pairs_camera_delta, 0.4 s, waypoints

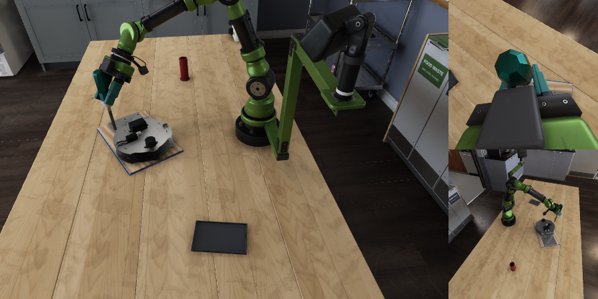R -369 -157 986, -41 91 7, -79 -39 46, 38. Camera 765, 0 -76 -65

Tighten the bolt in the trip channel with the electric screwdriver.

position x=-11 y=+28 z=+9 rotation rx=-0.1 ry=-0.1 rz=+0.1 grip=-10
